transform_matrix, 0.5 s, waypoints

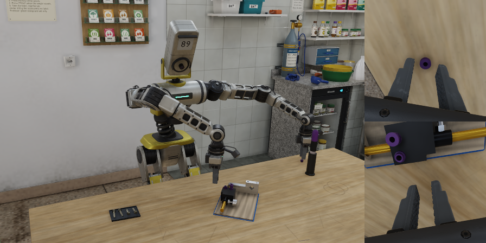R 494 -26 100, 1 0 -100, 78 -63 1, 18. L 351 623 37, 0 0 -100, 85 -52 0, 30. Base. Camera 1633 -760 779, -85 43 -30, 45 90 1
right matrix: 0.631 0.776 0.009 0.494 0.776 -0.631 0.001 -0.026 0.007 0.006 -1.000 0.100; gripper: 0.018
left matrix: 0.520 0.854 -0.002 0.351 0.854 -0.520 0.002 0.623 0.000 -0.003 -1.000 0.037; gripper: 0.030
base: 0.000 0.000 0.000

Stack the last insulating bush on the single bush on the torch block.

right matrix: 0.935 0.354 0.002 0.475 0.354 -0.935 -0.003 -0.216 0.001 0.003 -1.000 0.090
left matrix: 0.519 0.854 -0.002 0.351 0.854 -0.519 0.003 0.623 0.002 -0.003 -1.000 0.036
